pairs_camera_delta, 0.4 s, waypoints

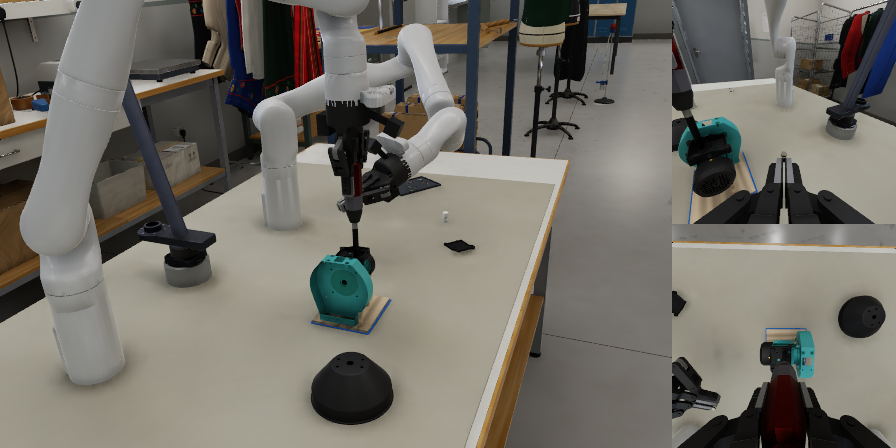R 28 -78 1028, 6 92 39, -40 38 -83, 30. L 27 -47 1224, -76 55 -34, -57 -32 76, 2. Camera 605, -6 -92 -39

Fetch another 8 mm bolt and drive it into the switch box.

R: position x=+0 y=+0 z=+0 rotation rx=+0.0 ry=+0.0 rz=-0.1 grip=-30 | L: position x=-44 y=+20 z=-26 rotation rx=-2.8 ry=-0.6 rz=+1.8 grip=-2
